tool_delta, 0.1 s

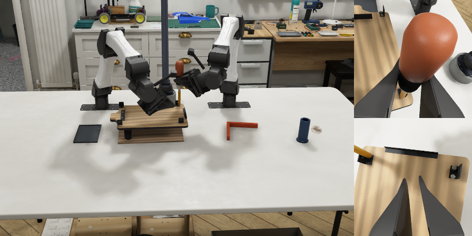R -17 693 1527, 55 77 34, 42 10 -90, 16. L 5 627 1635, -84 46 29, 31 -3 95, 29. Camera 835, 0 44 90, 100 0 0

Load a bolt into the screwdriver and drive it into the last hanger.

R500500500500500500501 L499500500500500500490
